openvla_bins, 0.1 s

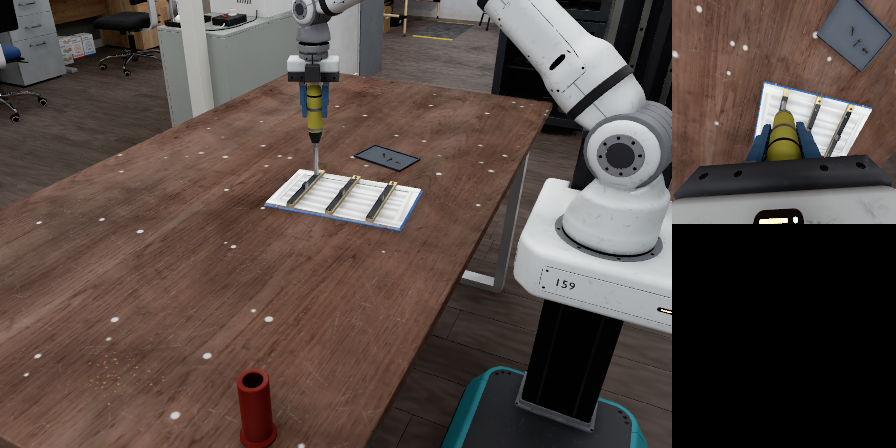R -48 -256 1280, 0 88 48, 100 1 -4, 34. Base. Camera 603, 0 -86 -51

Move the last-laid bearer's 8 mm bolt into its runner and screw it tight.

128 129 127 128 128 128 0 128 128 128
